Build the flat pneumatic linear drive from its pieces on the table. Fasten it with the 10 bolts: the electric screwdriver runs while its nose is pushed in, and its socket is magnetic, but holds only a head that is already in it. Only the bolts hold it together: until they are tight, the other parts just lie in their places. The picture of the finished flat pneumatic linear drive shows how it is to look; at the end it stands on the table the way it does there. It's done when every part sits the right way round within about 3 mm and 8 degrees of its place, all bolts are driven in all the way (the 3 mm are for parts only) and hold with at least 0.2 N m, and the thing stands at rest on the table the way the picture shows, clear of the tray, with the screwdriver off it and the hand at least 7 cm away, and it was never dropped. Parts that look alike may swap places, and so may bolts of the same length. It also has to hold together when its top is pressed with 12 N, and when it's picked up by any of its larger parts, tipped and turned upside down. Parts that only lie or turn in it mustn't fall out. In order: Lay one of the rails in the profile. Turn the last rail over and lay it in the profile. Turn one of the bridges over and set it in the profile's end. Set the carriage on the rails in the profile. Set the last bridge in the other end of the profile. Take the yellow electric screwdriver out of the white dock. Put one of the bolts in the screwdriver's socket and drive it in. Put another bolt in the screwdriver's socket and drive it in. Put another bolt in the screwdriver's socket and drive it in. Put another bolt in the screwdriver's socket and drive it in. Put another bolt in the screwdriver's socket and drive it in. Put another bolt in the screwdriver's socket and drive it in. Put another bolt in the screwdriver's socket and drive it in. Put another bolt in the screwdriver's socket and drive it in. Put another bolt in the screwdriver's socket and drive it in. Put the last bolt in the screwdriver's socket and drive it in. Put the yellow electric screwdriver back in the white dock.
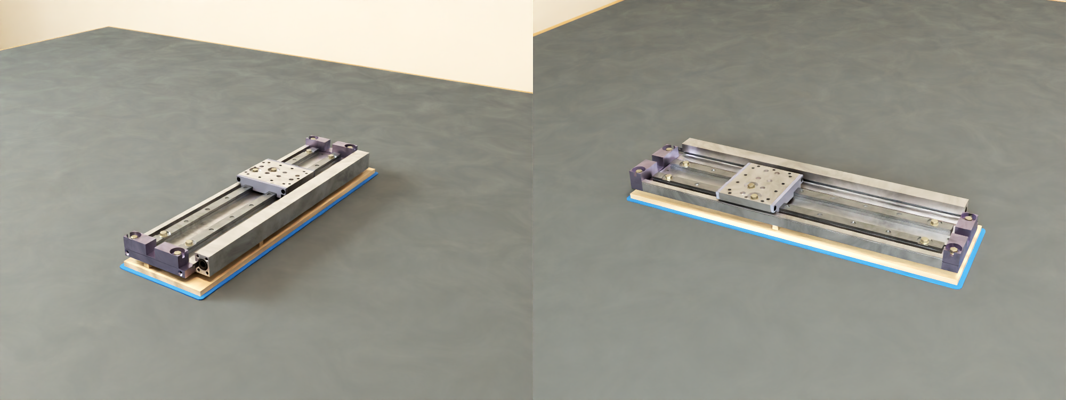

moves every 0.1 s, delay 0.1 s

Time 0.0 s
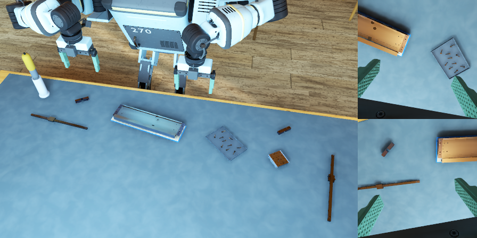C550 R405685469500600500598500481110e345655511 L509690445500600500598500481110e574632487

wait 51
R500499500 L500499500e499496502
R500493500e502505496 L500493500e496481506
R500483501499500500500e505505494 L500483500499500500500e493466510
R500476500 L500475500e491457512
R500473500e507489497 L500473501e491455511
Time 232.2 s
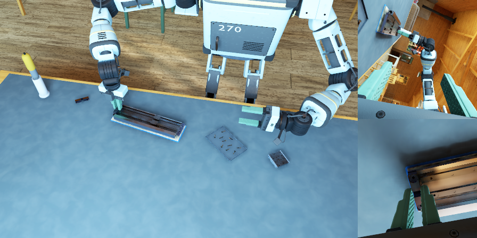C550 R428744471501600499593499464012e418660542 L554715437402500519497401483076e664710479

R501501498
R502501499
hold
R502501500
hold
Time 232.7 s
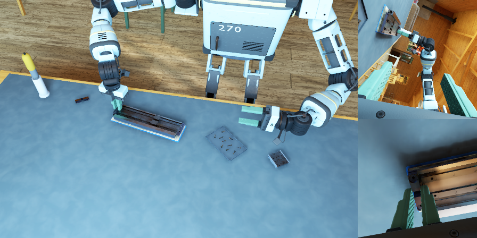C550 R428744471500600499593500464012e418661542 L553715437402500519497401483076e664710479

R501501500
R501502500
hold
hold
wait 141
R501501500500500500515
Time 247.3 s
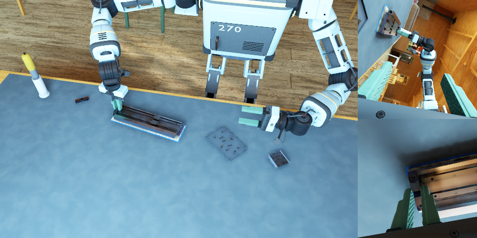C550 R428744471500600499593500464012e418660542 L554715437402500519497401483076e664710479

R501501500500500500513
hold
hold
R500499500 L500500500499500499496
R500496500 L501502498496500498500
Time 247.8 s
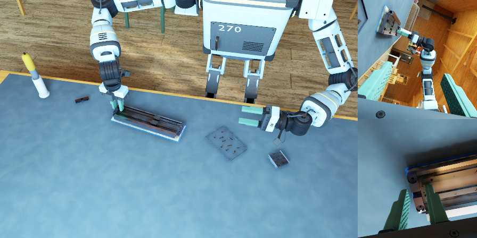C550 R428745471500600499593500464025e418661542 L554715437402500519497401483076e664710479

R500492499 L503503497491501497500
R502488499 L506505496485502495500
R505483498 L508507494479502493500
R512480497 L510509491472504491500
R520479494 L512510489467507490500
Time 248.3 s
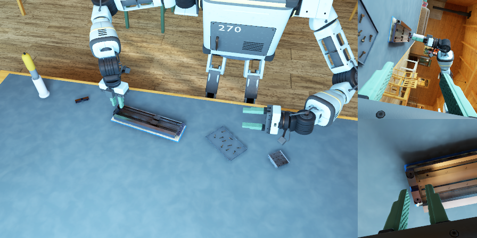C550 R430738470500600499593500464025e418659543 L556718435403514520487401510072e666707476

R530482489 L513511488466509489500
R539486486 L514512488465511488500
R546488483 L515511488466513488500
R550489482e505506467 L515510488467515487500
R549491483 L515510488468518487500
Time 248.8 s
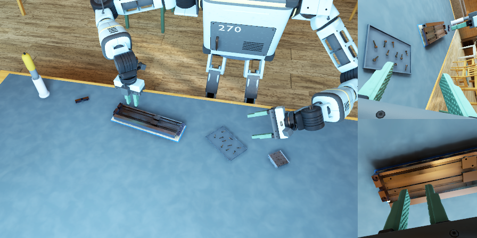C550 R450730464500600499593500464025e419661536 L564724428414548519477432570072e669699470

R544493485 L516510488469520487500
R537495488 L516511488471521487500
R530495490 L516511488472523486500
R521496493 L517510488474525486500
R513498496 L519509488476527486500
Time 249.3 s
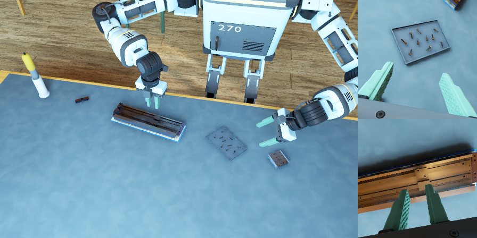C550 R470726458500600499593500464025e423664520 L573729422437577513502484599072e668691463

L519509487478528485500
L517508487481529484500
L516507487483531484500
L517507487484532484500
L517508488487532484500
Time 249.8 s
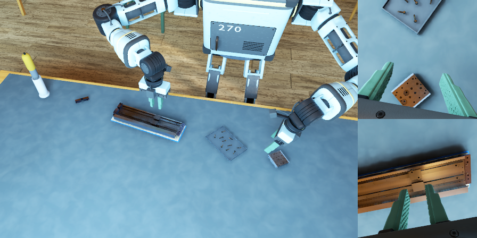C550 R472726457500600499593500464025e424665518 L583734415472596507560512579072e662683455

L516509488489530484500
L515511489492527485500
L513512491494523488500
L509512494496516491500
L506511496498510494500
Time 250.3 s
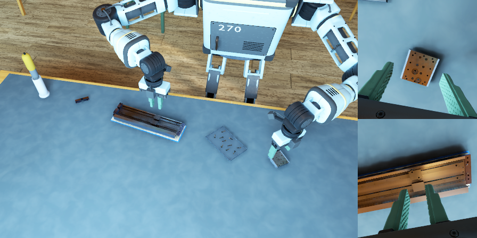C550 R472726457500600499593500464025e424665518 L591740410498600501590502543072e657680451

L503509499499505497500
L502507500
hold
hold
hold
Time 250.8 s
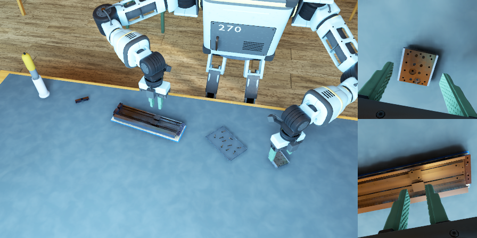C550 R472726457500600499593500464025e424665518 L592743409500600500592500539072e656681451

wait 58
L500501500
L500504500
L500507499
L500509499
L500510499
L500510499
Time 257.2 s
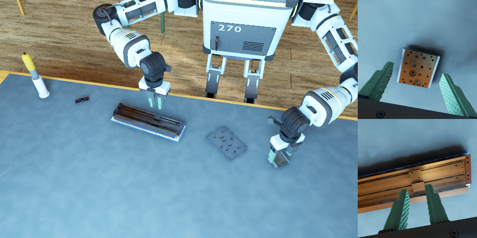C550 R472726457500600499593500464025e424665518 L592746409500600500592500539072e655682451

L500508500
L500505500
hold
hold
L500500500500500500460
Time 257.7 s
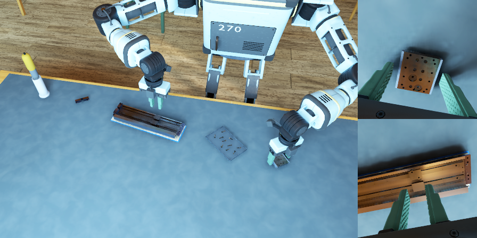C550 R472726457500600499593500464025e424665518 L592749409500600500592500539072e655683452

L500500500500500500460
L500500500500500500460
L500500500500500500490
L500500500500500500490
L500500500500500500490
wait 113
L500499500
L500496500
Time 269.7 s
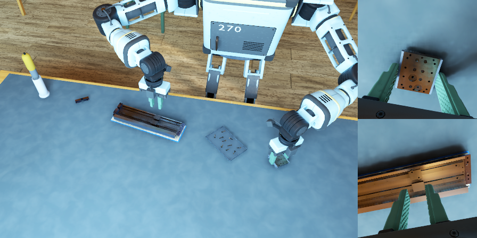C550 R472726457500600499593500464025e424665518 L592749409500600500592500539056e655683452

L498491501499498500500
L494487503499495500500
L488485506500489500500
L479484511500482501500
L471485515500475501500
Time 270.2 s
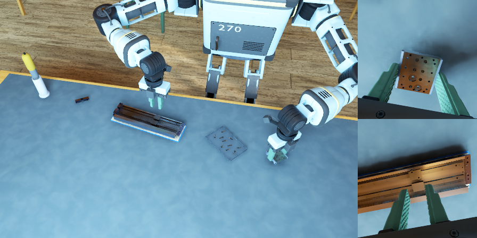C550 R472726457500600499593500464025e424665518 L587742411500600499584500554056e653682451

L464488518499468501500
L460492521499462501500
L458494524499459502500
L458495526500458502500
L457493526500458502500
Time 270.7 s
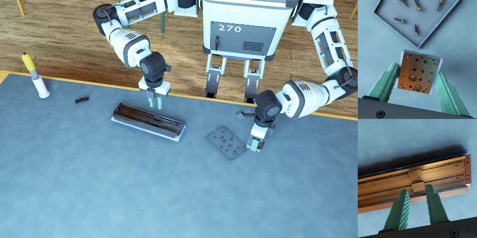C550 R472726457500600499593500464025e424665518 L568738421499600497538503592056e642686449

L456493526499458502500
L456494526499458502500
L456495524500458503500
L455495524500457503500e458504505
L455494524500458503500e459497503
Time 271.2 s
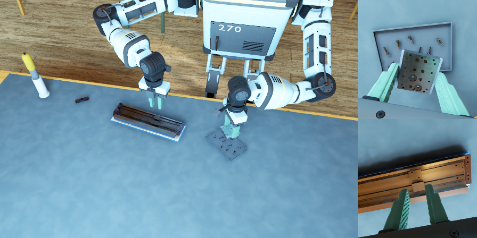C550 R472726457500600499593500464025e424665518 L544735434498600496462503592056e622693450

L456492523500459503500e460492503
L461493522500463503500
L468494518500469502500e469494506
L475496514500476502500e477491503
L482497508500484502500
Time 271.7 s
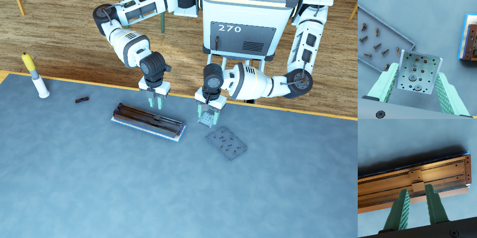C550 R472726457500600499593500464025e424665518 L523731445497600493412501548056e601691453

L490499505500491501500
L496500502500496500500
hold
hold
hold
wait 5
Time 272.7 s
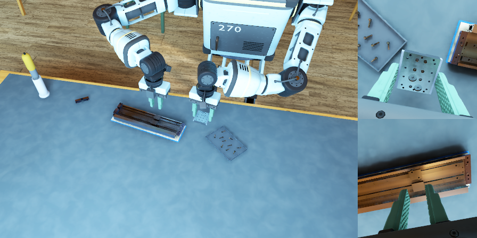C550 R472726457500600499593500464025e424665518 L519731447497600493407500537056e596689454

B500496500
B500491500
B500485500
B500480501
B500476501
B500472501
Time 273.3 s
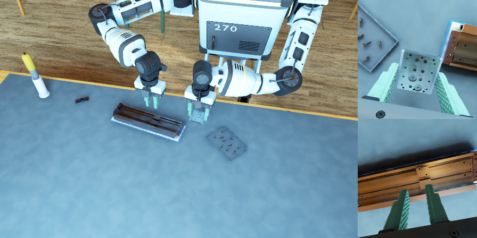C550 R466726458500600499593500464025e416665519 L512731448497600493407500537056e588689456

B500468501
B500466501
B500464501
B500464500
B500464501
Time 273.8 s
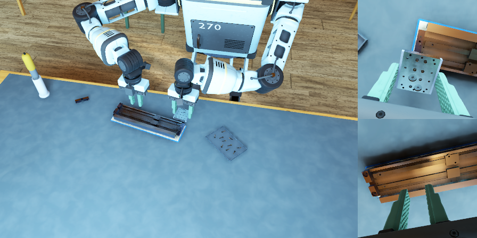C550 R450726461500600499594500465025e402665521 L497731451497600493407500537056e574689458

B500465501
B500466501
B500469500
B500473501
B500477501
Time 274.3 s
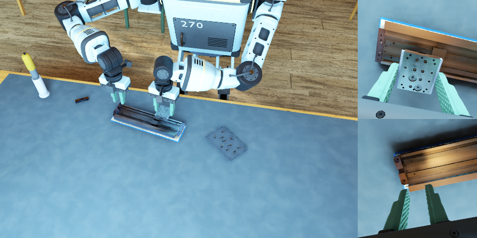C550 R432726464500600499594500465025e383665524 L478731454497600493407500537056e556689462

B500481501
B500487500
B500492500
hold
hold
